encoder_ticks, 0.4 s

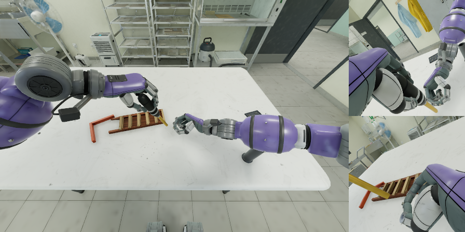R joints 89 49 -102 103 27 6 112, 455 4 871, -25 87 -42, 97 25 -6, 0, tips 18 38 106, 19 51 108, 6 44 69, -10 41 62. L joints 67 59 -34 132 82 -53 -2, 429 79 1047, 19 -34 -92, -44 81 -39, 22, tips 15 -25 124, 23 -62 125, 6 -61 126, -10 -43 56. Torso joints 430. Base. Head 0 50. Camera 164 0 1307, 64 0 -77, 0 -100 0
3058,2606,889,3217,2355,2113,3322,0,18,38,106,19,51,108,6,44,69,-10,41,62,2813,2719,1658,3552,2979,1442,2022,22,15,-25,124,23,-62,125,6,-61,126,-10,-43,56,430,0,0,2048,2048,2617

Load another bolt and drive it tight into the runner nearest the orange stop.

3002,2572,945,3210,2372,2111,3310,0,18,40,105,20,49,107,6,44,70,-10,41,62,2814,2719,1659,3552,2980,1442,2023,7,17,-47,118,22,-52,121,5,-49,121,-10,-43,56,430,0,0,2048,2048,2617
